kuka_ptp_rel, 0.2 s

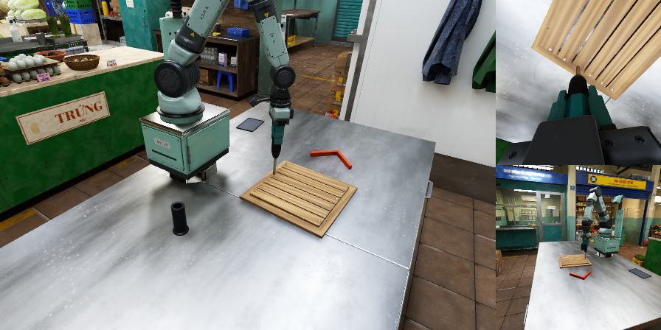R joints -17 26 10 134 -12 21 -3, 304 119 180, 0 0 -100, 66 -76 0, 32. Camera 711 -725 649, -45 72 -53, 84 54 2

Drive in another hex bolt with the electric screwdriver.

PTP_REL {A1 0.03, A2 0.34, A3 0.30, A4 -1.52, A5 0.26, A6 2.28, A7 -0.18}
GRIP(22.0)
